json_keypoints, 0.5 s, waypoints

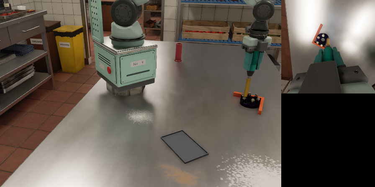R 352 -435 945, 1 0 -100, -95 32 -1, 33. Camera -540 -1012 1318, 47 76 -46, 85 -53 0
{"arm": {"points": [350.7, -435.3, 1065.2, 376.6, -443.8, 945.4, 326.4, -426.9, 945.0]}}

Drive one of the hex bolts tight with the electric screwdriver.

{"arm": {"points": [351.2, -431.8, 1060.1, 372.4, -438.7, 940.2, 331.7, -425.0, 939.9]}}
